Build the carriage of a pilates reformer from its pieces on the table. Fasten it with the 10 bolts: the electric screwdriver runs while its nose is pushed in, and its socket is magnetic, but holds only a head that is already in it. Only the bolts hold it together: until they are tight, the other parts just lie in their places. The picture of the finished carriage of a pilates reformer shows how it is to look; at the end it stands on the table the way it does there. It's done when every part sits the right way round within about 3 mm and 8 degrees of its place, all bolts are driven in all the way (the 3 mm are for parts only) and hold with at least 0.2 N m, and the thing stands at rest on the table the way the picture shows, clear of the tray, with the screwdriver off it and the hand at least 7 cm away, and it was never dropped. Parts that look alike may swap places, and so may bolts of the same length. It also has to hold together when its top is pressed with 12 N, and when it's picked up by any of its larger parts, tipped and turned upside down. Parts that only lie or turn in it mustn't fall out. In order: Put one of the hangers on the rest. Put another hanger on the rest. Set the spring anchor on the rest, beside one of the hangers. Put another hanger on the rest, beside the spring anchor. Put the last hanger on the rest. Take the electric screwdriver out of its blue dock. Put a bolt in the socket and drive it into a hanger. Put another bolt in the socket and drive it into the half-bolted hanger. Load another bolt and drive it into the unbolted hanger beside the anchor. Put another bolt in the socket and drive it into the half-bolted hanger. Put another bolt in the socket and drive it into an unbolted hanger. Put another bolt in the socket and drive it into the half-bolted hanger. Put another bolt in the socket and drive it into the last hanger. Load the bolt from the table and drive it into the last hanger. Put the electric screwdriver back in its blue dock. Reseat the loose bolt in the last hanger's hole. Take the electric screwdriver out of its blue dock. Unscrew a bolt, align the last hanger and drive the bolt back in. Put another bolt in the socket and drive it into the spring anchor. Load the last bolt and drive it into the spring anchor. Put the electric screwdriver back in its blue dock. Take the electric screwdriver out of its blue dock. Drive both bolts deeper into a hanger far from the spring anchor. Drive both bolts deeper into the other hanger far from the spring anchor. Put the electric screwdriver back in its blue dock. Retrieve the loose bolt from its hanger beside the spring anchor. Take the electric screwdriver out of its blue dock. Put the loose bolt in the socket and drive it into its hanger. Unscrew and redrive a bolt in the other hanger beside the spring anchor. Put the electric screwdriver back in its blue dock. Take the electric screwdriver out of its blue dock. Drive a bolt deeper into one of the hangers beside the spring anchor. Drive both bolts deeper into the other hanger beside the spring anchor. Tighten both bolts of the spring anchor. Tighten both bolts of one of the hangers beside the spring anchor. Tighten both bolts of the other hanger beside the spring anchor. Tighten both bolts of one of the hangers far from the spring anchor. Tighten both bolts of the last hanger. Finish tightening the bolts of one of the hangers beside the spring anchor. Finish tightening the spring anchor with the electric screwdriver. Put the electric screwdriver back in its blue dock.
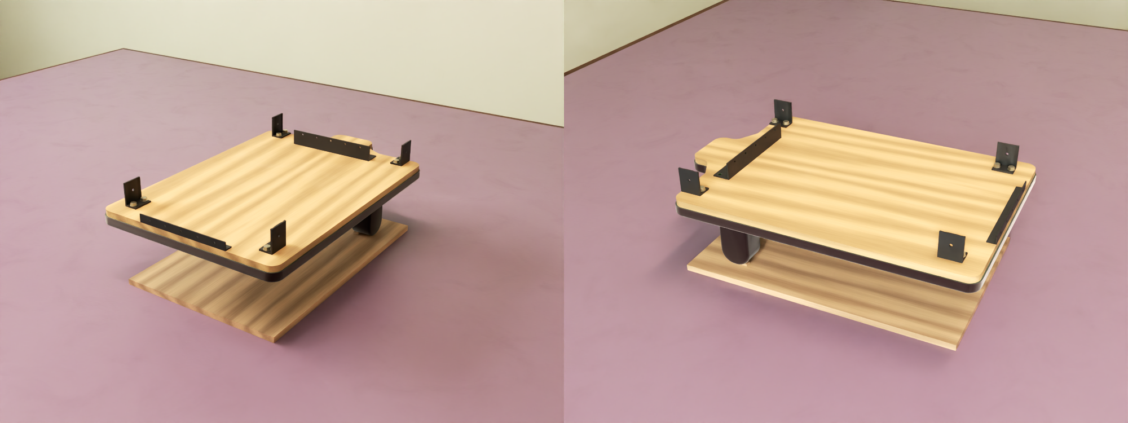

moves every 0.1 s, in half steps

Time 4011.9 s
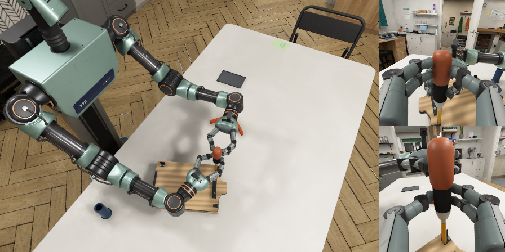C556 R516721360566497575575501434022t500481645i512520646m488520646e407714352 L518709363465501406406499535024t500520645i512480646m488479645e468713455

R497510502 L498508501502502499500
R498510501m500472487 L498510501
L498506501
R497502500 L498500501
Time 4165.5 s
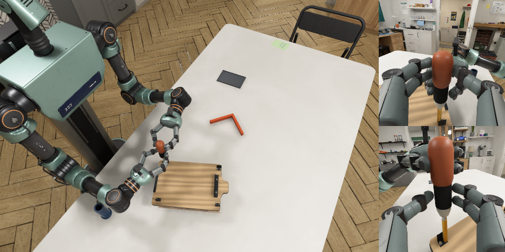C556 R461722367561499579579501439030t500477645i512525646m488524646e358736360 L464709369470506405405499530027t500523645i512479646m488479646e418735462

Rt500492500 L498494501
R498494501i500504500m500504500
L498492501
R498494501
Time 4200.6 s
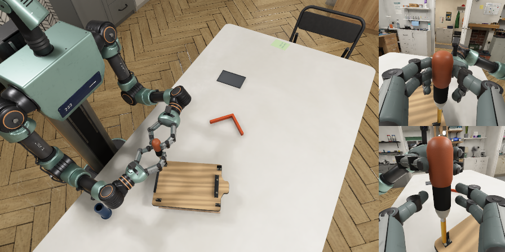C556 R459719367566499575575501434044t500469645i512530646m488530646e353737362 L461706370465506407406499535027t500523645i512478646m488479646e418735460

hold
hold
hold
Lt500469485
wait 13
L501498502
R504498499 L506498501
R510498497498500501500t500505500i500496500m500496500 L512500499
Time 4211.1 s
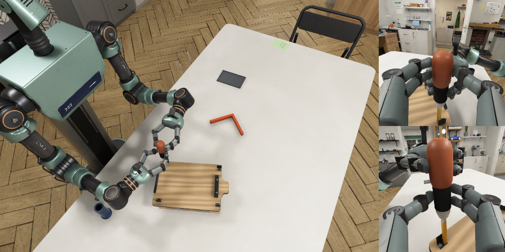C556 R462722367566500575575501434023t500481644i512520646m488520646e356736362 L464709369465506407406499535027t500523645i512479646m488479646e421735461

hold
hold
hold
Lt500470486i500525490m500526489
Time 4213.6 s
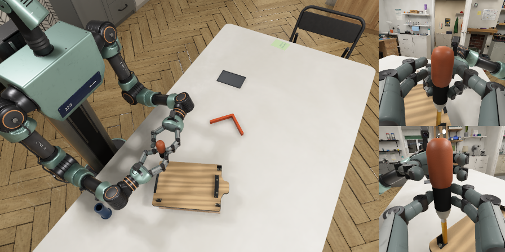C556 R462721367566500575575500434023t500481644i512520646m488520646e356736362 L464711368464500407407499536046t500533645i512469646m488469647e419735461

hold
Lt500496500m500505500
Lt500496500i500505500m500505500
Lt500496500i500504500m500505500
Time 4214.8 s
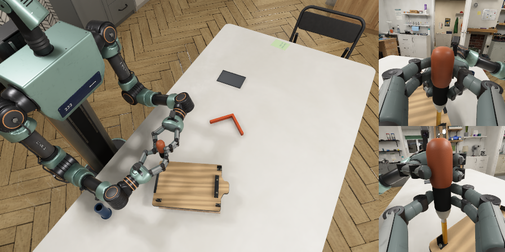C556 R462721367566500575575500434023t500480644i512520646m488520646e356736362 L464711368464500407407499536027t500522644i512479646m488479646e419735461

hold
hold
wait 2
Rt500526488i500478491m500477490 Li500526489
R497498500500494500500t500511496i500490497m500490497 L497498502500494500500
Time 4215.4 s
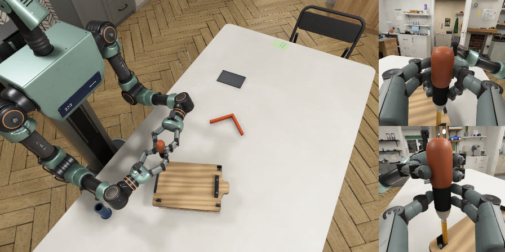C556 R462721367566500575575500434023t500480644i512520646m488520646e356736362 L464711368464500407407499536027t500522644i512479646m488479646e419735461

R497498500500488500500t500499500i500501500m500501500 L497496502500488500500
R497496500500488500500t500498500i500502500m500502500 L497496502500490500500
Rt500497500i500503500m500503500
R498494501t500497500i500503500m500503500 L498494501
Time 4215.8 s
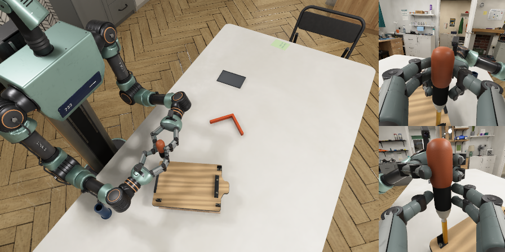C556 R462721367561500579579500439029t500477645i512523646m488523646e359735360 L464711368469500405405499531027t500522644i512479646m488479646e416736462

Rt500493500i500506500m500507500
Rt500493500i500506500m500506500
R498496501 L497494502
R498494501 L497492502
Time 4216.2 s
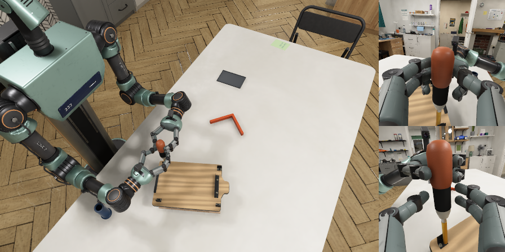C556 R462721367561500579579501439042t500470645i512529646m488529646e359735360 L464711368469500405405499531027t500522644i512479646m488479646e416736462

hold
R500494503 L498490501
R500494503 L497492500
R498492501500502500500t500499500 L498492501500502500500
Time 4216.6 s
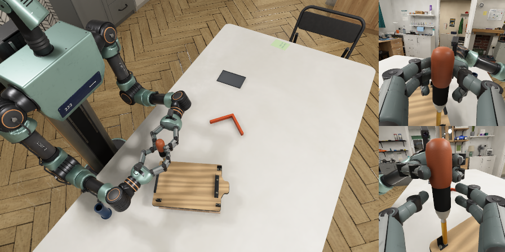C556 R462720367561500579579500439043t500470645i512529646m488530646e359735360 L463709368469500405405499531027t500522644i512479646m488479646e416736461

R498492501500506500500 L498492501500506500500
R498492501500508500500 L498492501500508500500
R497492502500508500500 L500492500500508500500
R496494501500506500500
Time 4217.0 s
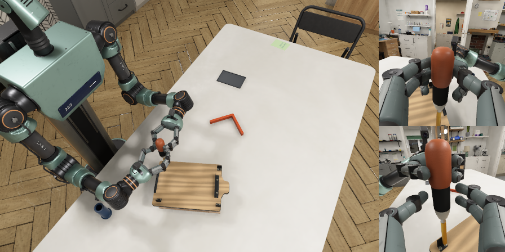C556 R462719367565500576576501435044t500469645i512529646m488530646e358736361 L464708368464500407407499536027t500522644i512479646m488479646e419735461

hold
R498498501
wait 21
R496500501 L497496502
R490500500 L493496500
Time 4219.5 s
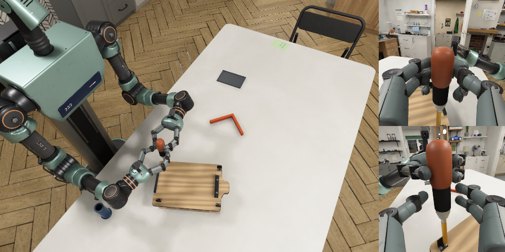C556 R462719367566500575575501434044t500469645i512529646m488530646e357736362 L464708368464500407407499536027t500522644i512479646m488479646e419735460

R484500499t500502500i500497500m500497500 L487498500
R483500500t500504500i500496500m500496500 L484498499
R483500500i500496500m500496500 L484498499
Rt500503500i500496500m500496500 L490498500
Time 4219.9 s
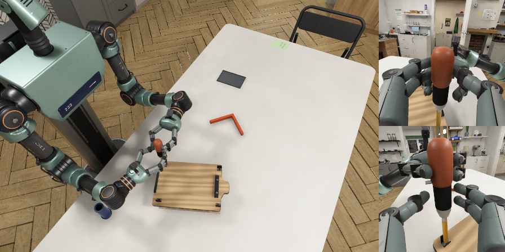C556 R459719367566500575575501434037t500472645i512526646m488526646e354737361 L461708368464500407407499536027t500522644i512479646m488479646e417735460

R496498501t500504501i500496501m500496501
Ri500496501m500496501
Rt500504500i500495500m500496500
Rt500505500i500494500m500494500 L497496502
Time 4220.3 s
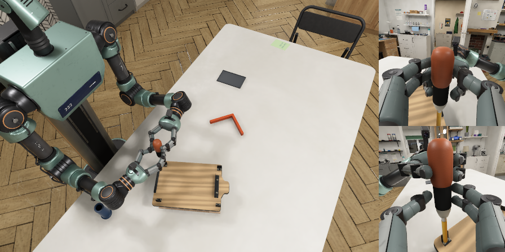C556 R459719367566500575575501434030t500476646i512523647m488523647e353737361 L461709368464500407407499536026t500523644i512479646m488479646e416735460

Rt500505500i500499500m500499500
Rt500502500
Rt500511496i500490496m500490496
Rt500523490i500479492m500479492
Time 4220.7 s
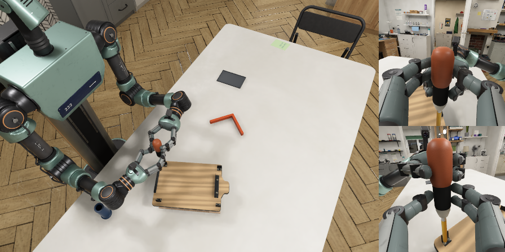C556 R459719367566500575575501434026t500479645i512521647m488522647e353737361 L461708368464500407407499536026t500523644i512479646m488479646e416735460

Rt500532482i500471487m500472487
Rm500473489
Rt500531483
Ri500472488m500473489 L498498501
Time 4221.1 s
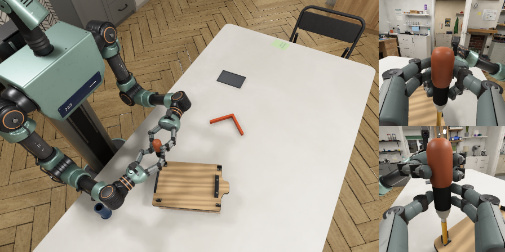C556 R459719367566500575575501434023t500481644i512520646m488520646e353737361 L461709368464500407407499536026t500523644i512479646m488479646e416735460

Rm500473488
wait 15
L498496501500502500500
hold
hold
hold
hold
hold
hold
L498498501
Rt500530484
hold
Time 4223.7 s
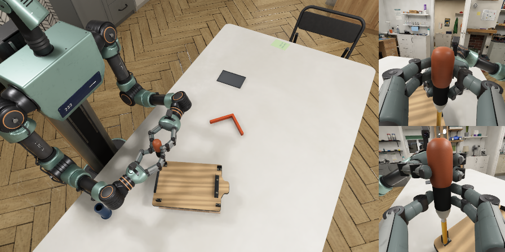C556 R459719367566500575575501434023t500481644i512520646m488520646e353737361 L461709368464500407407499536026t500523645i512479646m488479646e417735459

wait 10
Lm500526490
hold
hold
hold
hold
hold
hold
hold
R498498504 L499498506
R498498507 L499500506
hold
R497498502 L498500504
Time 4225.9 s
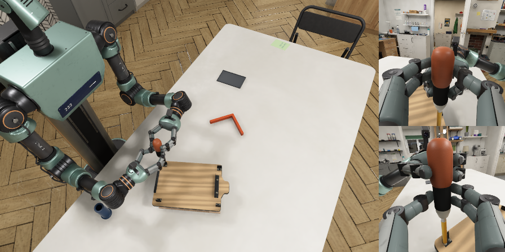C556 R459719367566500575575501434023t500481644i512520646m488520646e353737362 L461709369464500407407499536026t500523645i512479646m488479646e417735460

R497500500 L497502502
hold
R498502501 L498502501
R498502501 L498502501
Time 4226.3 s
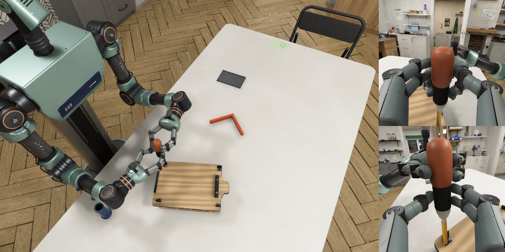C556 R459720367566500575575501434023t500481644i512520646m488520646e353737362 L461709369464500407407499536026t500523645i512479646m488479646e416735460

R497504502 L498504501
R497502502 L498502501
R497502502m500472488 L498502501
R498504501i500472487 L498504501
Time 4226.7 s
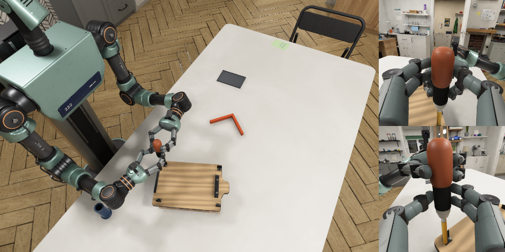C556 R459721367566500575575500434023t500481644i512520647m488520646e353737362 L461710369464500407407499536026t500523645i512479646m488479646e416736461

R498508501 L498506501
R498508501 L498508501
R498510501 L498510501
R498510501 L498508501
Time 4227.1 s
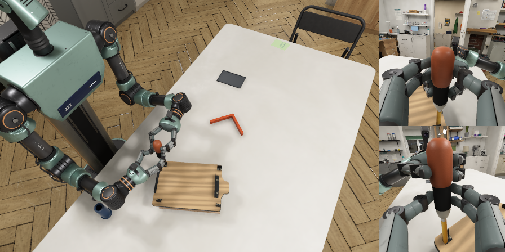C556 R459722368566500575575500434023t500481644i512520646m488520646e353737362 L460712369464499407407499536026t500523645i512479646m488479646e416736461

hold
R500500500 L500500503
R500494500 L500496503
R498490501 L498492501
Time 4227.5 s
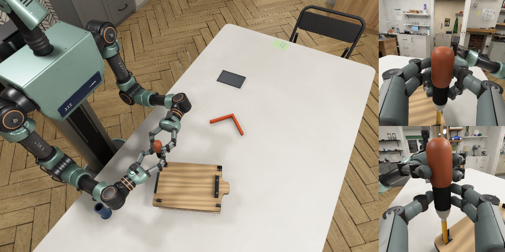C556 R459722368566500575575500434023t500480644i512520646m488520646e353737362 L461712369464500407407499536026t500523644i512479646m488479646e416736461

R498492501 L498492501
R498492501
hold
L497496502
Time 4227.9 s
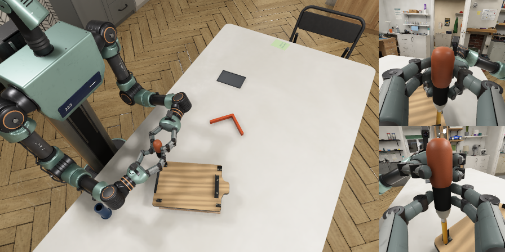C556 R459722367566500575575501434022t500480644i512520646m488520646e353737362 L461711369464500407407499536026t500523644i512479646m488479646e416736461

hold
hold
hold
hold
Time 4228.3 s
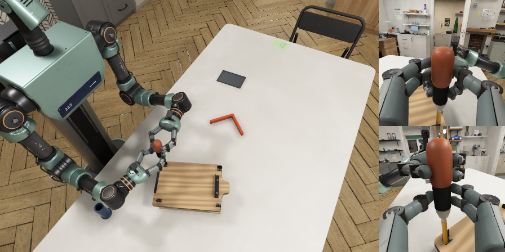C556 R459721368566500575575500434022t500480644i512520646m488520646e353737362 L461711369464500407407499536026t500523644i512479646m488479646e416736461

hold
Lt500469485i500524490m500525490
Lt500484494i500512496m500513496
Lt500501500i500500501m500500501
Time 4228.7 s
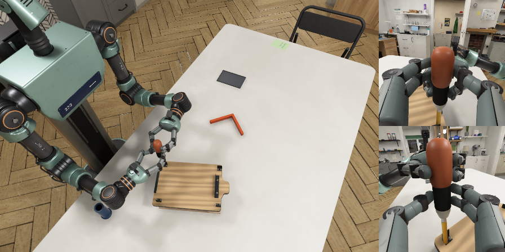C556 R459721368566500575575500434022t500480644i512520646m488520646e353737362 L461711369464500407407499536027t500523645i512479646m488479646e416736461

Lt500502500i500499500m500499500
Lt500502500i500498500m500498500
Lt500503500i500497500m500497500
Lt500506500i500493500m500492500
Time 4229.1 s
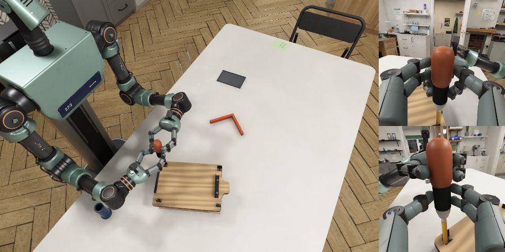C556 R459721367566500575575500434022t500481644i512520646m488520646e353737362 L461711369464500407407499536033t500526645i512476646m488476647e416736461

Li500493500
hold
hold
Lt500501501
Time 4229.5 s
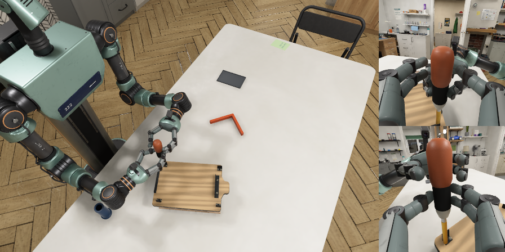C556 R459721368566500575575500434022t500481644i512520646m488520646e353737362 L461711369464500407407499536045t500531645i512470646m488469647e416736461

hold
L500496503
L499492506
L500490507497500500500
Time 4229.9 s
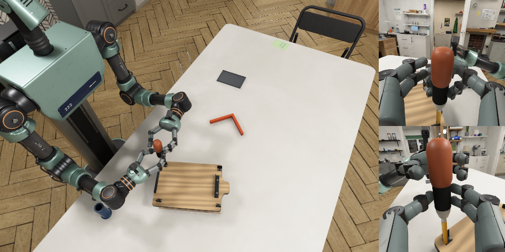C556 R459721367566500575575500434022t500481644i512520646m488520646e353737362 L461710369464500407407499536046t500532646i512469646m488469647e416736461

L499492508
L498494507
hold
L500496503
